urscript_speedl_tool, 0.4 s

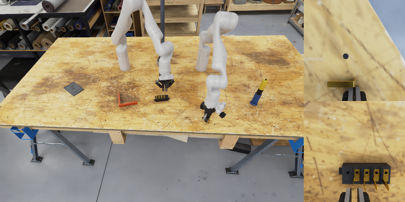R 43 864 932, 0 100 0, -99 0 -10, 8. L 297 937 711, 0 100 -1, -62 0 -78, 0. Camera 965, -4 73 69, 100 5 0

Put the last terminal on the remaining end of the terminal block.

speedl(in_tool([-0.004, -0.001, -0.022, 0.17, 0.03, 0.05]), a=5) # right
rq_move(201) # right
speedl(in_tool([-0.001, 0.001, -0.027, 0.00, 0.00, 0.00]), a=5) # left
rq_move(255) # left
